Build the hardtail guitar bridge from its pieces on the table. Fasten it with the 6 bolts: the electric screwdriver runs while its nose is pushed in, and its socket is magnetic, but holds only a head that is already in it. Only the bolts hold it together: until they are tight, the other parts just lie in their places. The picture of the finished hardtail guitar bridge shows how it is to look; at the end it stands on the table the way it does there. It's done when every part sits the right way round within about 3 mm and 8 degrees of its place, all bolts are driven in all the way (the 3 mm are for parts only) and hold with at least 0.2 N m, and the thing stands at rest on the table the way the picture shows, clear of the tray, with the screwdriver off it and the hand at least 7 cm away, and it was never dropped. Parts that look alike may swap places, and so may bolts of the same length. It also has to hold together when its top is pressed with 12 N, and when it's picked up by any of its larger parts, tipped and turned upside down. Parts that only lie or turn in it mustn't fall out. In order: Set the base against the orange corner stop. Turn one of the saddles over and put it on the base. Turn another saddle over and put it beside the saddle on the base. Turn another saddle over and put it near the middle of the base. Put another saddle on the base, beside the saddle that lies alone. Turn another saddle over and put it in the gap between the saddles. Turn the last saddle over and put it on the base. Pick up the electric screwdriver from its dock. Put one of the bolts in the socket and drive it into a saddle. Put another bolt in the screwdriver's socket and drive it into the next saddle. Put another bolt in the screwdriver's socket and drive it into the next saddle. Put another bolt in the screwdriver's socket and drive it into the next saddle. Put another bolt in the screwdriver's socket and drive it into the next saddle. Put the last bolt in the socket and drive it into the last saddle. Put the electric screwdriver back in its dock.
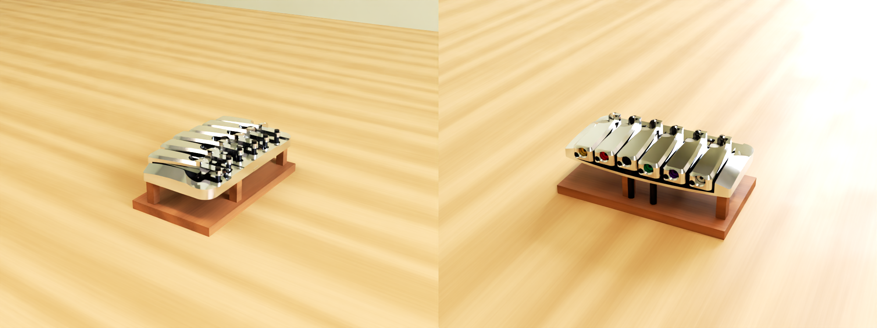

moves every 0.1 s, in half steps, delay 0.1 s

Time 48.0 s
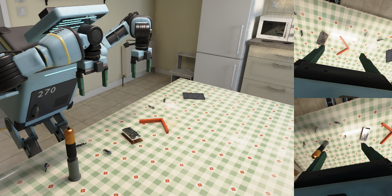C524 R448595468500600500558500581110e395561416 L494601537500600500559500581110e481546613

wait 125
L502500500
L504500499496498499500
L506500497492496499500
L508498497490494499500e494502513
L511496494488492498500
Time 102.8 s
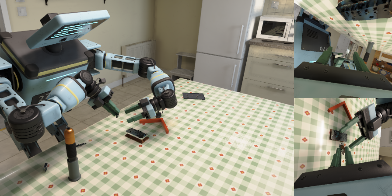C524 R468632491566575506574436482013e404605417 L477638494406530483523516404066e501605574

L494494499517496534500
L494494499517496532500
L494492499517498532500
L492492497516498530500
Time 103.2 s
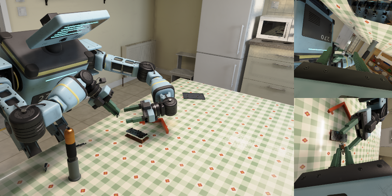C524 R468632491566575506574436482013e404605417 L476637494402508482519534408066e500610571

L489494495514500526500
L484496498509500519500
L479498497
L481498497
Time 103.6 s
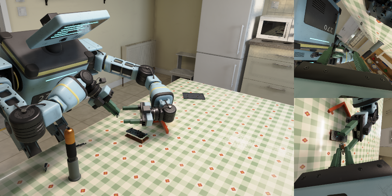C524 R468632491566575506574436482013e403605417 L472636493402495482514542411066e499614571

hold
hold
hold
hold
hold
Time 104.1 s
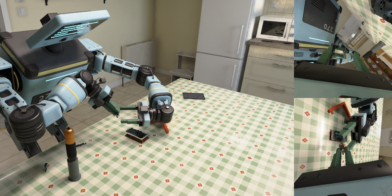C524 R468632491566575506574436482013e403605417 L471636493402495482514542410066e499614571

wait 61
L492498501
L482496503502498500500
L478496501
L480496499
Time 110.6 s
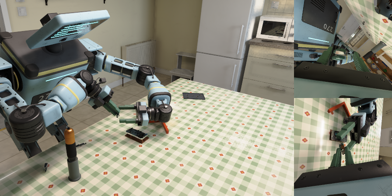C524 R468632491566575506574436482013e403605417 L468635493402496481515543411066e499613573

L486498498
hold
hold
L502500500500500500476
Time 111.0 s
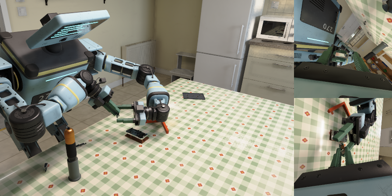C524 R468632491566575506574436482013e403605417 L467635493402496481515543411066e499613574

hold
L500500500
hold
hold
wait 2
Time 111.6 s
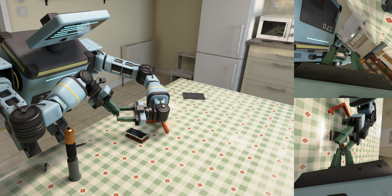C524 R468632492566575507574436482013e404605417 L467635493402496481515543411049e499613573

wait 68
R500500498500502500517
hold
hold
hold
hold
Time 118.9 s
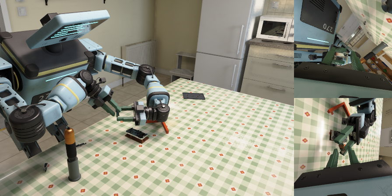C524 R468632491566575506574436481030e403605417 L467635493402496481515543411049e499613574

hold
R498498498
R492492499
R484482498500500502500
R475470497499500506500
R469464498500500512500
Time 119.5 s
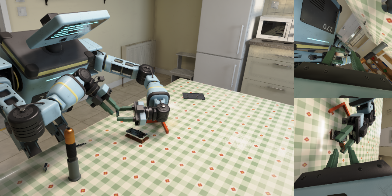C524 R464627491564577506576438482030e403602417 L467635493402496481515543411049e499613574

R465464499499500522500
R467468499498500529500 L504500497500498500500
R478468499498500527500 L511500494498498498500
R488474500497500521500 L519502491495496493500
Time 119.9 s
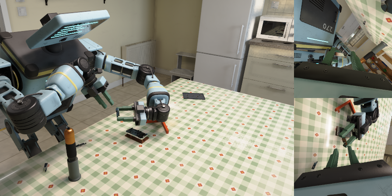C524 R458620491549587505586453482030e405595418 L468635492402497480517542411049e499613573

R494478501498500512500 L523504489490492485500
R498486500499500506500 L522504487485488480500e505480507
R500494498500500502500 L522504487480486475500
L521506489480488471500
